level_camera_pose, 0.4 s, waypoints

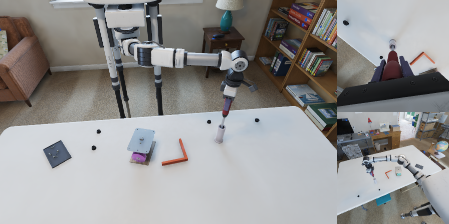R 265 594 673, 0 100 0, -42 0 -91, 37. Base. Camera 851, -1 69 73, 100 1 0
R566649418500600500458500409037 B500500500

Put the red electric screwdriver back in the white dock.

R567662418501600500458500409000
